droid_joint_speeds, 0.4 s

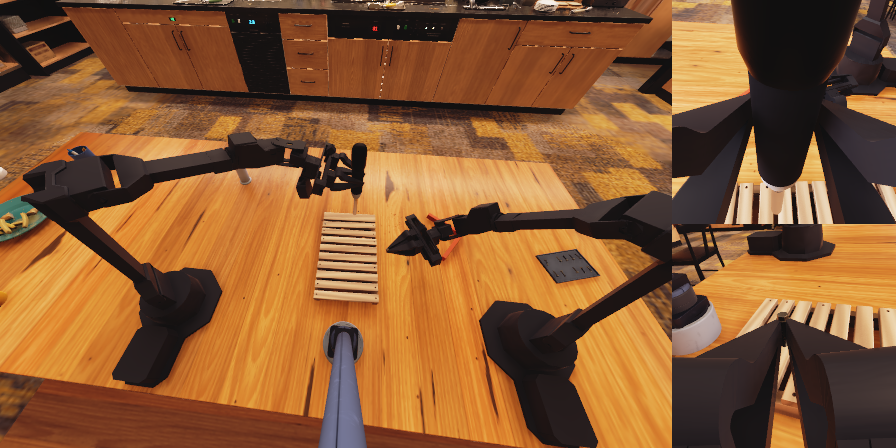R joints 37 11 131 94 71 40, 224 -106 129, -37 91 -21, 93 37 -4, 2. L joints 46 7 97 79 44 88, 323 -3 283, -3 -95 -30, -100 3 0, 30. Camera -87 8 659, 58 6 -81, 11 -99 0

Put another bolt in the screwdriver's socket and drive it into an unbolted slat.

[-0.08, -0.21, 0.17, 0.28, 0.04, -0.10, 1.00, 0.13, 0.10, -0.24, -0.15, 0.03, 0.22, 0.63]
